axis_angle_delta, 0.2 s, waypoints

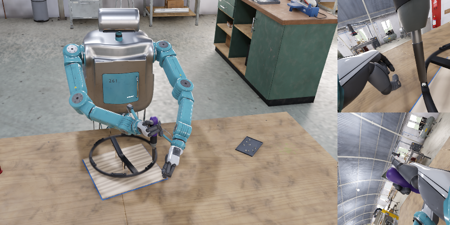R 702 118 311, 23 88 42, 97 -25 -2, 0, tips 65 96 78, 21 30 78, 5 27 64. L 768 99 80, 19 -45 -87, -95 12 -27, 4, tips 18 -33 106, 18 -61 108, 6 -43 74. Base. Camera 1861 -197 1093, -82 23 -52, 24 97 5

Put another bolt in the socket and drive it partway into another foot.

right position: 0.0 -0.3 1.3; rotation: -1.00 0.09 0.02 0.3; thumb: -0.1 -0.1 0.2; index: 0.1 0.1 -1.2; middle: 0.1 0.6 -0.7
left position: 0.0 0.0 0.0; gripper: 0.3; index: 0.0 0.0 0.0; middle: 0.0 0.0 0.0
